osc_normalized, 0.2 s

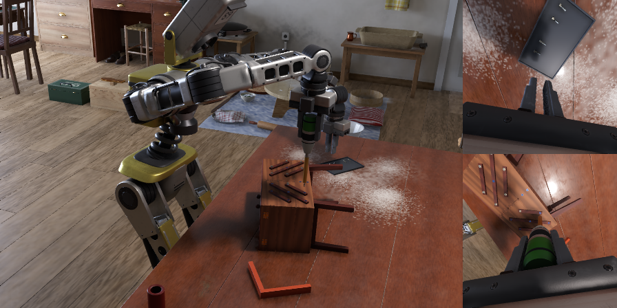R 498 -74 335, 0 0 -100, 100 0 0, 37. L 402 409 87, 0 0 -100, 98 -21 0, 12. Base. Camera 987 -1352 885, -45 79 -41, 86 50 2

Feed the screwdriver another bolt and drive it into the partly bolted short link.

[0.000, 0.000, 0.000, 0.000, 0.000, 0.000, 1.00, -0.005, 0.052, -0.043, 0.001, 0.001, 0.397, 0.77, 0.000, 0.000, 0.000]
